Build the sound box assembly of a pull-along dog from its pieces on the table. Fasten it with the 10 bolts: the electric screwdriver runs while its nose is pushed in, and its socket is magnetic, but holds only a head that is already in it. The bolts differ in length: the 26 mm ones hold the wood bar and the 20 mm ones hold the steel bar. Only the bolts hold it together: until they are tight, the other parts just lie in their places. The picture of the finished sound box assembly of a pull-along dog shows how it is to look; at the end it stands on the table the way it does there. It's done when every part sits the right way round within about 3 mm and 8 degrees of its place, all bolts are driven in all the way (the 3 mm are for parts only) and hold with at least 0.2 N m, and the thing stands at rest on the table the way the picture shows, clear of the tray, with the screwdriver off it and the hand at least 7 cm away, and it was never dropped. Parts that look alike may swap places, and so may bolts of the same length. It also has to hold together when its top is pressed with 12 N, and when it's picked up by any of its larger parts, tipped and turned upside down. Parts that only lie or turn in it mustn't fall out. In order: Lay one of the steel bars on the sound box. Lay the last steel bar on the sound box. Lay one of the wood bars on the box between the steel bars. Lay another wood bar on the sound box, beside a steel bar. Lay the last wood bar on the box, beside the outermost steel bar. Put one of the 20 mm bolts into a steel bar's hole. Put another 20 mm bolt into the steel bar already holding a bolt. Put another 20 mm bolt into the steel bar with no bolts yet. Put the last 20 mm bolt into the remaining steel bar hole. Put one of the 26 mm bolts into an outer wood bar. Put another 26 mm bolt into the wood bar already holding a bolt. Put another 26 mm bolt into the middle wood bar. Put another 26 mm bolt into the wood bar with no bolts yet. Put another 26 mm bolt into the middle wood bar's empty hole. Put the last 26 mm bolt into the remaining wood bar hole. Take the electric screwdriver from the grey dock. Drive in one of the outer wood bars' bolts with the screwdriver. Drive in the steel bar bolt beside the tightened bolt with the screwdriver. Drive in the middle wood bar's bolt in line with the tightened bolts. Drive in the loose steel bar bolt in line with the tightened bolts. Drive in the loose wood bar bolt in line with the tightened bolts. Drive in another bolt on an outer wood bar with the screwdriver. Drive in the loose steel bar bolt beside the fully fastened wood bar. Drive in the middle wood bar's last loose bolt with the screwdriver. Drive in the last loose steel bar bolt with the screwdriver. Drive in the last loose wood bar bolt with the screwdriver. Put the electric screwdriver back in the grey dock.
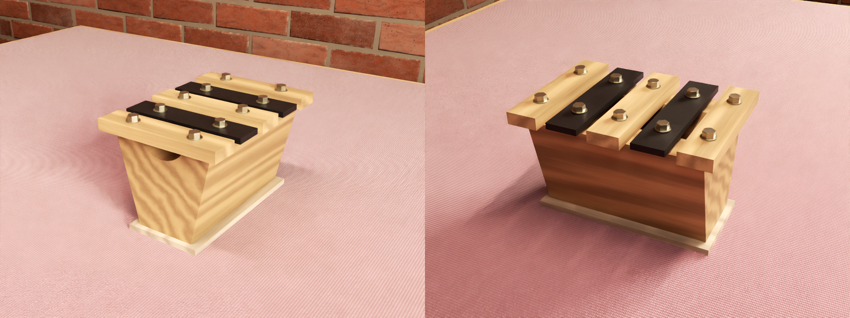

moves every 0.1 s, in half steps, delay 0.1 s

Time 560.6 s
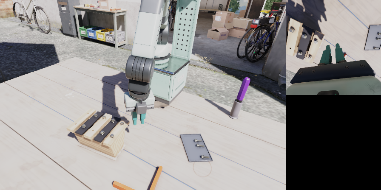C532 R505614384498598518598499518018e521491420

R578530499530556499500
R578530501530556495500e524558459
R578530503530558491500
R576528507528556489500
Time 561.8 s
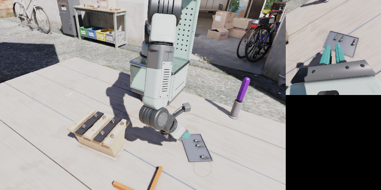C532 R553632389564567537549500413018e519518401

R561532526507550476500
R543530520505538482500
R529524517503526486500
R516516509500514492500
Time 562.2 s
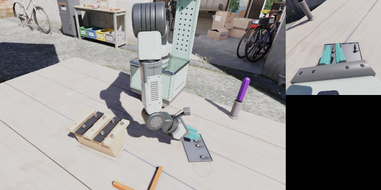C532 R565638394583553515517501401018e509527399

R508508504498506496500
R502504502
hold
hold
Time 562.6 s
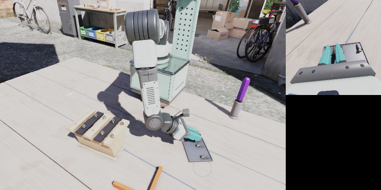C532 R567641395586550509511500401018e506531399

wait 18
R500502500
R500506500
R500512500
R500518500
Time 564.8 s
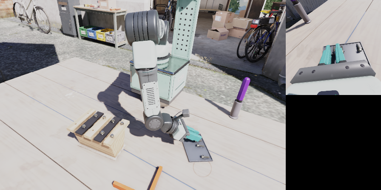C532 R567642395586550509511500401018e506532398

R500518500
R500516500
R500510500
R500506500
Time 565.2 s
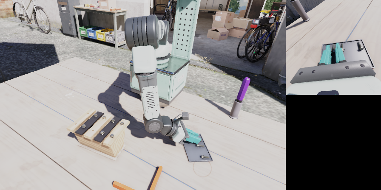C532 R567645395586550509511500401018e505535398

hold
hold
R500500500500500500482
hold
hold
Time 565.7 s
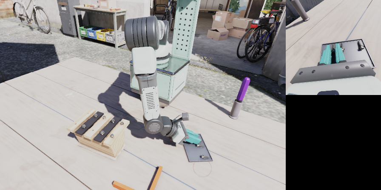C532 R567645395586550509511500401017e505536398

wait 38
R500498500
R500494500
R498484500
R496472498500500502500
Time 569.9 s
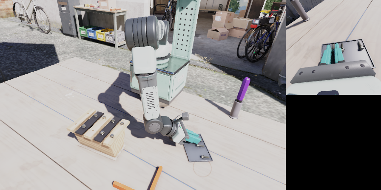C532 R567645395586550509511500401014e505535398

R488460494500502504500
R474456489500504510500
R453454480499506516500
R435452474497508524500
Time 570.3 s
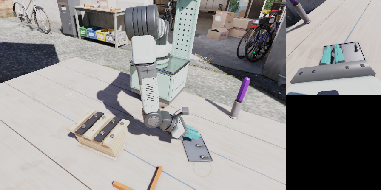C532 R565638394585553508509500400014e505526400

R419452467497510530500e515410539
R413456467499512532500
R409458471499512534500
R405456475499512534500
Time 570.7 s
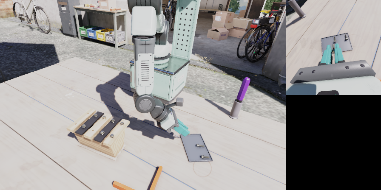C532 R549628388573568502502500400014e507509408

R403454480501512534500
R403454484503512534500
R402456488503512534500
R402458492503512532500
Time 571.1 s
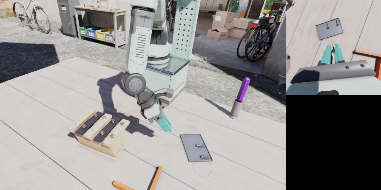C532 R529619384555584496493500400014e511495417

R404458497503512532500
R402458500505512534500
R402460504505512534500
R402468510507512534500e531482519
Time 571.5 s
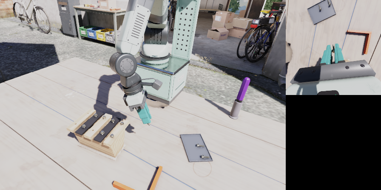C532 R509610384533594495485500401014e515487424

R401476516507512534500
R399488522507512534500
R397496528509512534500
R395502532511512536500
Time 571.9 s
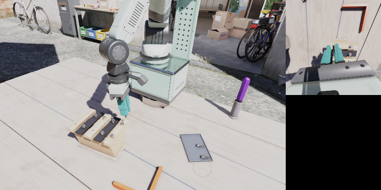C532 R488604387510599497476500403014e520484427

R395506534511514536500
R399510536511514534500
R404518541511512532500
R417524539511510530500
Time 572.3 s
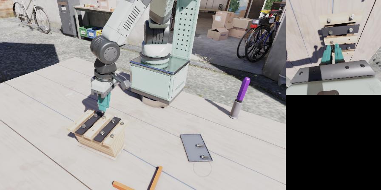C532 R467605395486599505466500406014e523488422

R435528536509508524500
R457530526507506518500
R473528519
R490518508502502504500
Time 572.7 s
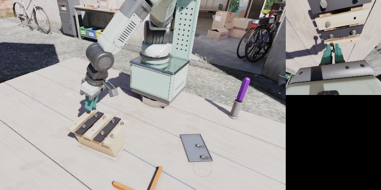C532 R453610402470594513461500408014e524496415

R496510502
hold
hold
hold
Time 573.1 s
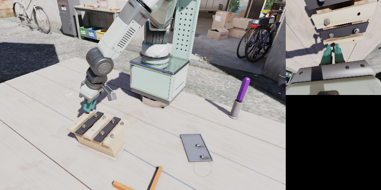C532 R452613403468594514460500408014e523498413

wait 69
R500502502
R498506502
R498508502
R500506502
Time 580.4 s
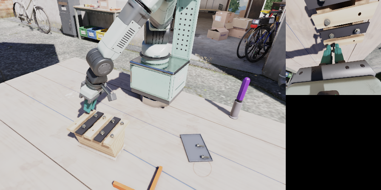C532 R451614403468594514460500408014e523499413

R500506500
R500508500
R500512500
R500512500
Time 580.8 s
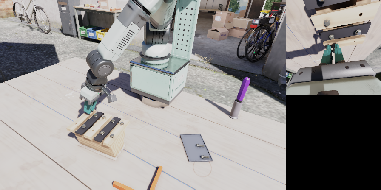C532 R451615403468594514460500408014e522499413

R502510500
R502510500
R500510500
R500510502
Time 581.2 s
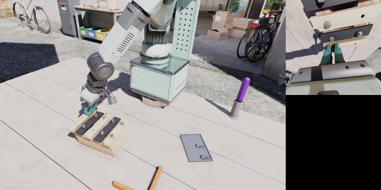C532 R452618403468594514460500408014e521501412

R500506500
hold
hold
hold
hold
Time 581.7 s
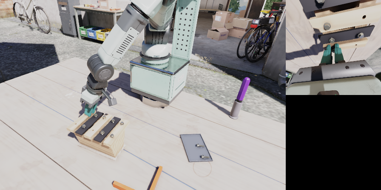C532 R452619403468594514460500408014e521501411

hold
hold
hold
hold
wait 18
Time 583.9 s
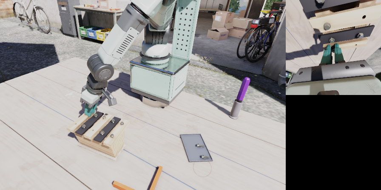C532 R452619403468594514460500408014e521501411

hold
hold
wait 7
R500500500500500500515
R500500500500500500504
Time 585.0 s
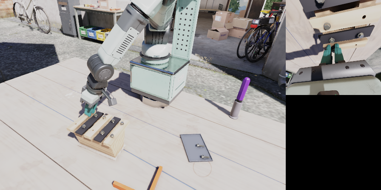C532 R452619403468594514460500408014e521501411

hold
hold
hold
hold
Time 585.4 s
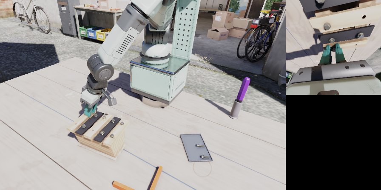C532 R452619403468594514460500408018e521501411

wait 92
R500498500
R500496500
R500488500
R502478500
R508470496498498498500
